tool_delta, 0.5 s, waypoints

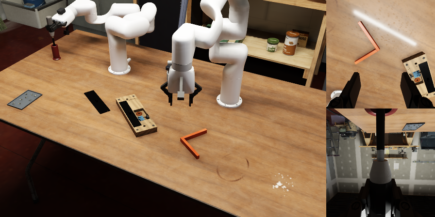R -637 849 1980, -54 21 -81, 83 -1 -55, 30. L 67 819 1192, 0 100 0, -100 0 6, 66. Camera 1049, 0 58 81, 100 0 0

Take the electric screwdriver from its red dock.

R470500493500501499470 L500500500500500500500
